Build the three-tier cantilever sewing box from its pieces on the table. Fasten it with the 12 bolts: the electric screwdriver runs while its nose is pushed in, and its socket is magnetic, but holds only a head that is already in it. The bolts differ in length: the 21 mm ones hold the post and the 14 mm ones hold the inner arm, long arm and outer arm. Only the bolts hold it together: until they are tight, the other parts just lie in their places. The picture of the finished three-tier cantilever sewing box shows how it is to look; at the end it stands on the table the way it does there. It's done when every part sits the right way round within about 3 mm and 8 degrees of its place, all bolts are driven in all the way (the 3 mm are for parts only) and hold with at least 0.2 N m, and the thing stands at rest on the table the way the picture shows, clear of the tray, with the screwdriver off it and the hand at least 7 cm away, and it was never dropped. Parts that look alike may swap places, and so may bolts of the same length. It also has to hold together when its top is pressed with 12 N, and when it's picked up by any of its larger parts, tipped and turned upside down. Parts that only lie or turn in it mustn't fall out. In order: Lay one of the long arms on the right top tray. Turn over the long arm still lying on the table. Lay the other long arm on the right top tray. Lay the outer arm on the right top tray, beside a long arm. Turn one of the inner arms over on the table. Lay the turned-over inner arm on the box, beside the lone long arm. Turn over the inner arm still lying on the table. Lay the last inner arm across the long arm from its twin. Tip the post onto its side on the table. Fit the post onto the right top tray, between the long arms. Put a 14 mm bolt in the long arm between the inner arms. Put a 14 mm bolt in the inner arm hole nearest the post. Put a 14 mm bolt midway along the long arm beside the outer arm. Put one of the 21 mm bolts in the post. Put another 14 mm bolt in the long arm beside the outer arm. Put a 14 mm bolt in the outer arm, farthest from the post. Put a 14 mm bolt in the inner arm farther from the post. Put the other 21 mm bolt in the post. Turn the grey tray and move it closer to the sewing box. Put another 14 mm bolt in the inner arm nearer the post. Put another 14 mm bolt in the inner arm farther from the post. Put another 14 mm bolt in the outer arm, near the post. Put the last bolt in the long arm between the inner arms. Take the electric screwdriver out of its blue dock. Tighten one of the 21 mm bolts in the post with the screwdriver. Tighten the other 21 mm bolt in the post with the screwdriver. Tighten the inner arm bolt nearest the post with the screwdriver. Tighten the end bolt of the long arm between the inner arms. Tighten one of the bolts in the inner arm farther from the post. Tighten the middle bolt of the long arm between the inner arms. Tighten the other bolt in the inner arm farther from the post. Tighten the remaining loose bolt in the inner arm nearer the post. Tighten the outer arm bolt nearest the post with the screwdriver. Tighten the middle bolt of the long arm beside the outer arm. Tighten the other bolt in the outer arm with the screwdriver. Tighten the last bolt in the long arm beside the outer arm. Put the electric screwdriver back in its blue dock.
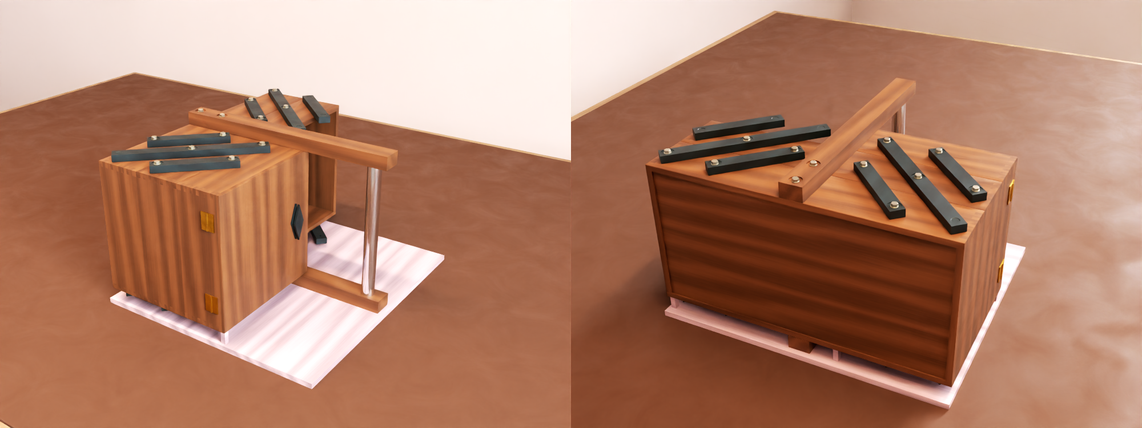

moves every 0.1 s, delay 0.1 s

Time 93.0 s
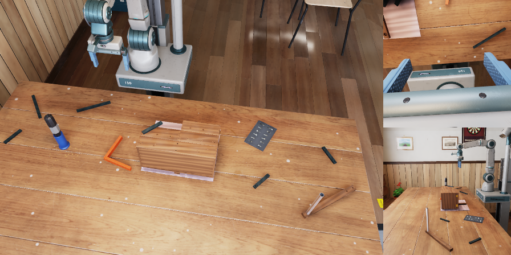C553 R425703475499600500401499514110e439637561

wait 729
R500496500
R500487500
R497483501
R491490502500501500500
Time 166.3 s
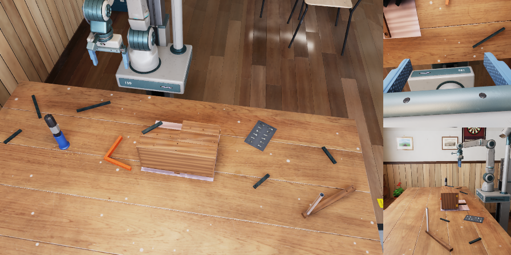C553 R425699475499600500401499514110e439637561

R483506504500505500494
R476523506500510500500
R471536508500513500487
R469542510500515500500
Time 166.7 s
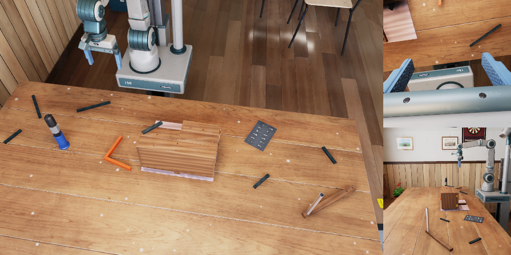C553 R417704476500600500403500523091e439637562

R469544512500517500487
R471545513500517500500
R472546513500517500487
R473546512500517500500
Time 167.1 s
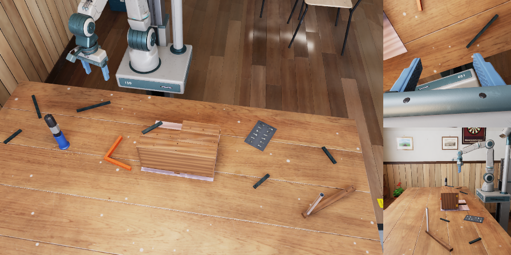C553 R405722481500600500410500544065e437637559

R474546513500517501486
R475547515500516501500
R475547516500516500487
R475547516500517500500
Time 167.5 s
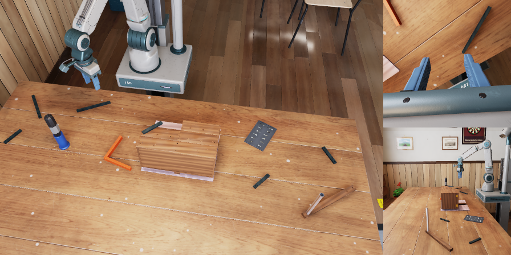C553 R394741486500600501423500564038e434637553

R476547516500517501494
R478547517500517501500
R479547518500517500500
R479547518500516500500
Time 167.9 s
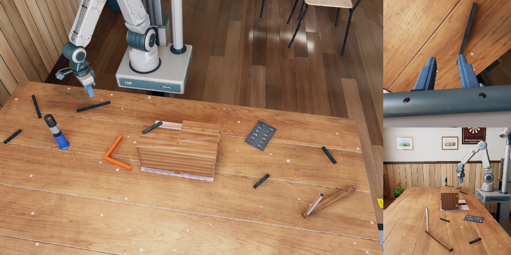C553 R385760493500600501441499580032e428640542

R481545517500515500500
R484540516500514501500
R488535513500511501500
R491529510500507500500
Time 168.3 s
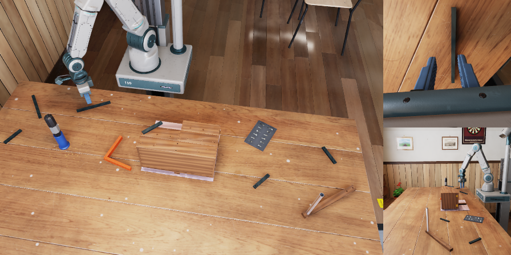C553 R377778499500600501459499591032e418645529

R493523507499503500500
R495517505
R498511503
R500505500
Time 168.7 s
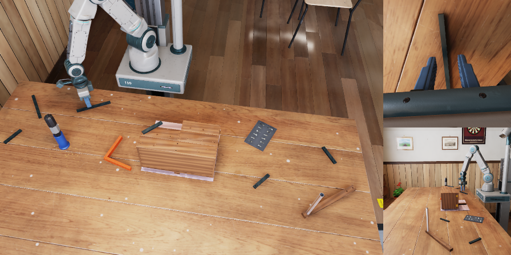C553 R375787502500600500462500593032e411649524

hold
hold
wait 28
R500502501
R499508503501501500500
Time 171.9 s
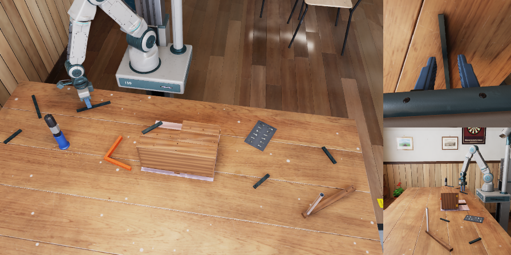C553 R375787502500600500462500593032e409650523

R498512504
R498512504
R499508504
R499502505
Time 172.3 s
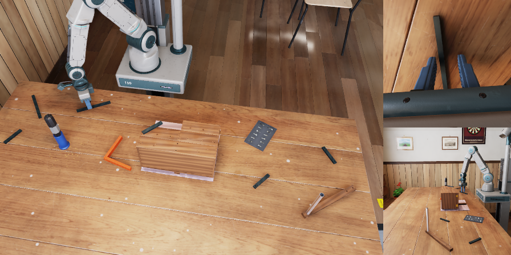C553 R374791503500600501463499593032e407652521

R498498505
R498496506
R498497506
R498498506
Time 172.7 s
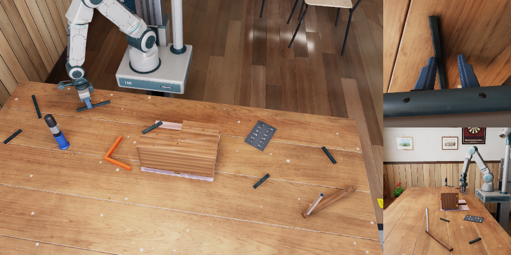C553 R374791505500600501463499593032e406652523

R498499505
hold
hold
hold
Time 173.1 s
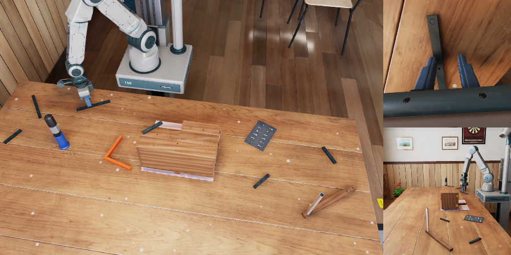C553 R373791507500600501463499593032e406651524

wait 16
R500500499500500500494
R501502493
R501505489499500501500
R501508491
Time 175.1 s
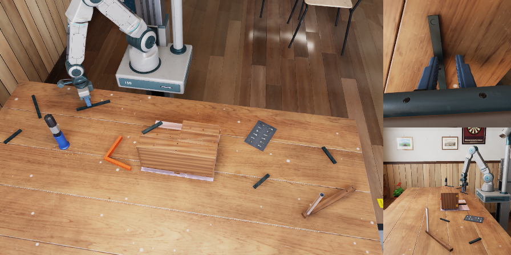C553 R373791506500600501463499593026e406652523

R501508496
R501505499
hold
hold
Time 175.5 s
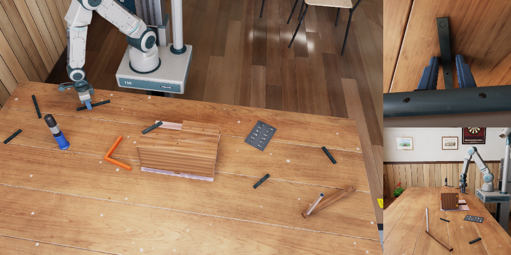C553 R374794503500600500463500593026e404653521

R500500500500500500474
hold
hold
hold
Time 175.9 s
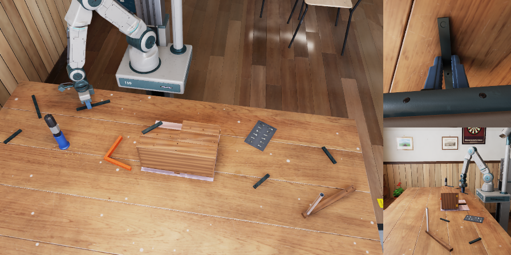C553 R374794503500600500463500593013e404653521

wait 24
R500498500
R500489499
R500477497
R503465487500495500500
R506457476500490500500
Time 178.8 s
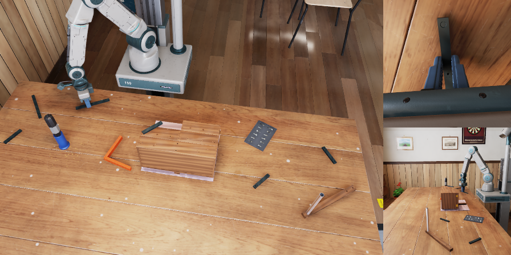C553 R373790503499600500463500593013e408651523

R509457465501487500500
R512460459501485499500
R515466455500483499500
R518469453500483500500
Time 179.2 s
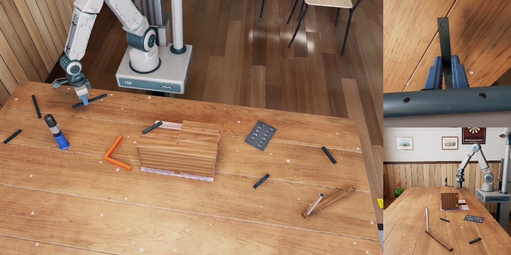C553 R378771488500600501446499584013e421645528

R522472453500483500500
R525474453500483500500
R528477455500483500500
R531479455500483500500
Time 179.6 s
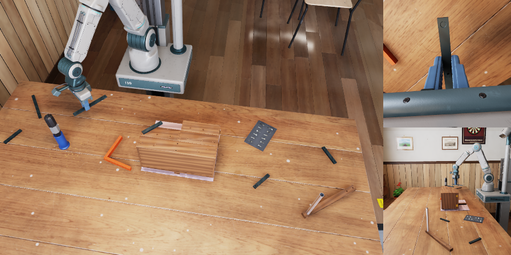C553 R386761472499600501429499571013e425644527

R534481456500483500500
R536482458499483499500
R539483460499483499500
R541485461500483500500
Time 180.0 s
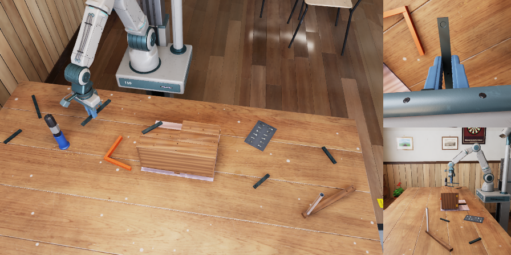C553 R399753455499600501415499552013e428646523

R543486463500483500500
R545486466500484500500
R547487468500484500500
R549488470500483500500
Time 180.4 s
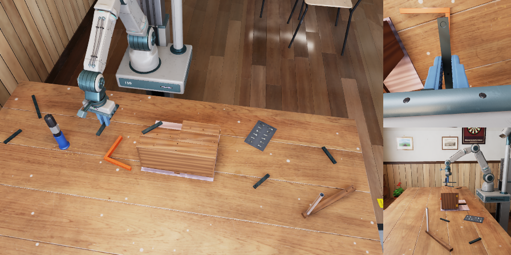C553 R417747440499600500405499531013e432648517

R551489471500483499500
R552489473499483499500
R553490476500483500500
R555491480500483500500
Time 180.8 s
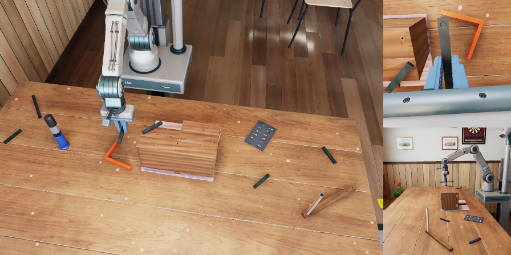C553 R440741427500600500400500505013e439652509

R556492483500483500500
R556494485500483500500
R558495487500483500500
R559496489500484499500
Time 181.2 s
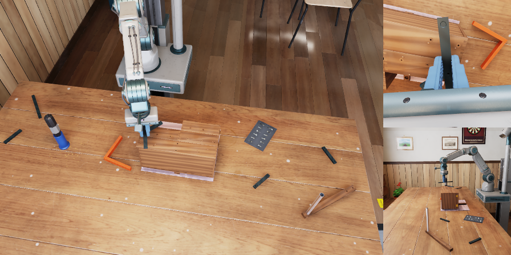C553 R460739422499600500401499483013e445656505

R559497493500483499500
R558499495499483500500
R557501497499483500500
R557503499500484499500
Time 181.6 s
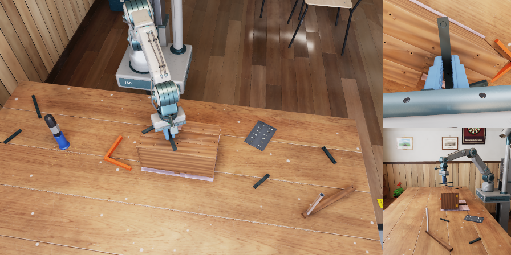C553 R483737418499600500408499461013e453661499

R552506501500487499500
R547509502500490500500
R537512504500494500500
R528515503
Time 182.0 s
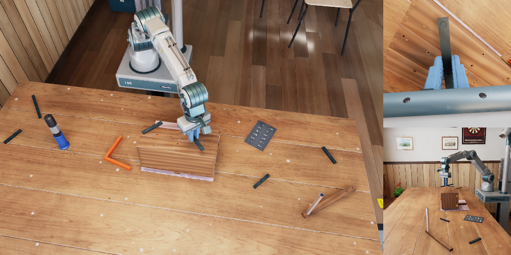C553 R505740419499600500417500444013e463668495

R516516502
R509513501
R503508501
R500503500
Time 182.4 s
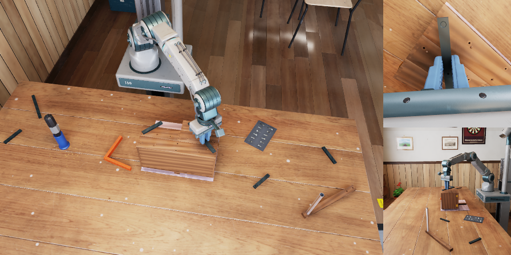C553 R513746420499600500418500442013e467671494

hold
hold
hold
hold
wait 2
